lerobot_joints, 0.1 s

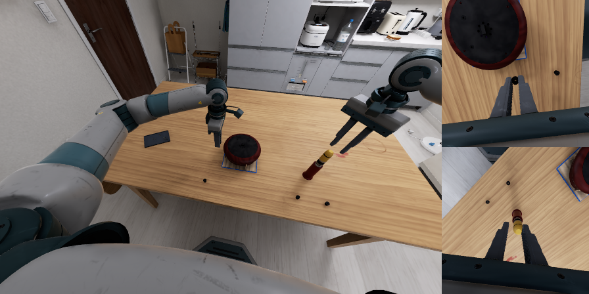R joints 94 59 -85 115 -85 96 -73, 534 -328 1029, 0 1 -100, 77 64 1, 28. L joints 71 30 -74 107 -104 101 -17, 567 118 903, -1 0 -100, -100 0 1, 13. Torso joints 712. Base. Camera 130 14 1431, 61 13 -78, 20 -98 0
{"right_j1.pos": 94.0, "right_j2.pos": 59.0, "right_j3.pos": -85.0, "right_j4.pos": 115.4, "right_j5.pos": -84.8, "right_j6.pos": 96.4, "right_j7.pos": -73.1, "right_grip.pos": 22, "left_j1.pos": 70.9, "left_j2.pos": 30.2, "left_j3.pos": -73.8, "left_j4.pos": 106.9, "left_j5.pos": -103.9, "left_j6.pos": 100.6, "left_j7.pos": -16.9, "left_grip.pos": 10, "t1.pos": 711.9, "forward.pos": 0.0, "left.pos": 0.0, "turn_left.pos": 0.0}

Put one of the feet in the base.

{"right_j1.pos": 94.0, "right_j2.pos": 59.0, "right_j3.pos": -84.9, "right_j4.pos": 115.4, "right_j5.pos": -84.7, "right_j6.pos": 96.4, "right_j7.pos": -73.0, "right_grip.pos": 22, "left_j1.pos": 71.4, "left_j2.pos": 23.7, "left_j3.pos": -74.8, "left_j4.pos": 102.1, "left_j5.pos": -105.5, "left_j6.pos": 100.3, "left_j7.pos": -15.2, "left_grip.pos": 6, "t1.pos": 711.8, "forward.pos": 0.0, "left.pos": 0.0, "turn_left.pos": 0.0}
